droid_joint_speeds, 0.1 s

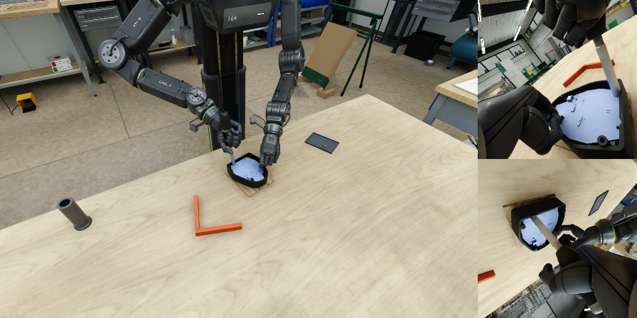R joints -4 58 -35 116 -23 -23 -32, 476 -258 144, 94 -28 -18, 18 89 -41, 0, tips 37 45 89, 17 32 61, 4 29 59, -8 27 56, -20 32 49. L joints 23 -5 -51 64 9 -25 16, 499 -168 42, 18 -32 -93, -75 56 -34, 0, tips 13 -39 87, 16 -41 91, 6 -38 53, -9 -37 47, -19 -35 43. Torso joints 806. Base. Camera 947 -495 617, -63 34 -70, 49 87 -1

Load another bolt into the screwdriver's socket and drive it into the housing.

[0.00, 0.02, -0.01, 0.02, -0.02, -0.02, 0.03, 1.00, -0.004, -0.026, 0.018, 0.002, 0.001, 0.022, -0.007, -0.006, 0.033, -0.003, -0.007, 0.031, 0.000, 0.000, 0.000, -0.01, 0.00, 0.00, 0.02, -0.01, -0.01, 0.00, 1.00, 0.000, 0.012, 0.003, -0.001, -0.011, -0.002, 0.000, 0.000, 0.000, 0.000, 0.000, 0.000, 0.000, 0.000, 0.000, 0.000, 0.000, 0.000, 0.00]
